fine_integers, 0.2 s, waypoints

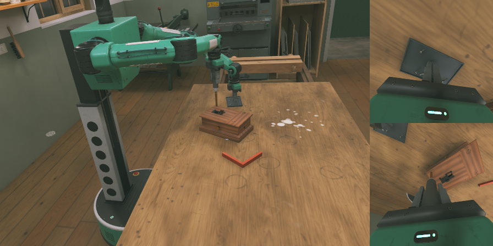R 543 144 255, 0 0 -100, 64 -77 0, 35. L 628 414 15, 0 0 -100, 41 -91 0, 2. Base. Camera 738 -1306 801, -23 85 -48, 97 21 -10
54263,14414,25505,-29508,-10754,63,3545,62829,41422,1513,-30697,-6541,-2,175,0,0,0

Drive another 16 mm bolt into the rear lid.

54310,14342,25297,-29450,-10737,40,2547,62695,41145,2555,-30736,-6419,-58,31,-1,77,1
